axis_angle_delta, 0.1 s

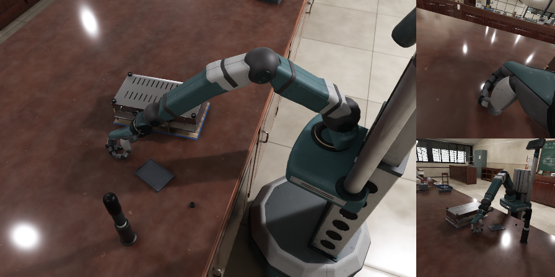R 653 439 -3, -2 47 -88, 100 3 0, 0, tips 18 39 106, 19 51 107, 6 44 66. Base. Camera 13 847 944, 34 -53 -78, -84 -53 -1

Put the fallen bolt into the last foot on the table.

position: 0.0 0.0 -0.1; thumb: 0.0 0.2 0.0; index: 0.0 -0.2 -0.1; middle: 0.0 0.0 0.1
base: 0.0 0.0 0.0
